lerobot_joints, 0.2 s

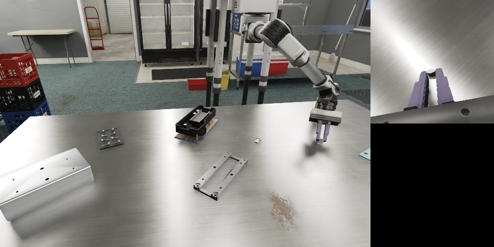R joints 14 99 -130 104 50 -78 -43, 779 129 21, 61 -37 -71, -52 -86 0, 14. Torso joints 659. Base. Camera 1506 -524 520, -88 10 -47, 11 99 -1
{"j1.pos": 14.0, "j2.pos": 98.9, "j3.pos": -129.7, "j4.pos": 104.3, "j5.pos": 49.8, "j6.pos": -78.4, "j7.pos": -42.9, "grip.pos": 12, "t1.pos": 659.2, "forward.pos": 0.0, "left.pos": 0.0, "turn_left.pos": 0.0}

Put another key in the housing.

{"j1.pos": 14.5, "j2.pos": 99.1, "j3.pos": -129.3, "j4.pos": 104.5, "j5.pos": 50.1, "j6.pos": -77.8, "j7.pos": -43.3, "grip.pos": 10, "t1.pos": 659.2, "forward.pos": 0.0, "left.pos": 0.0, "turn_left.pos": 0.0}
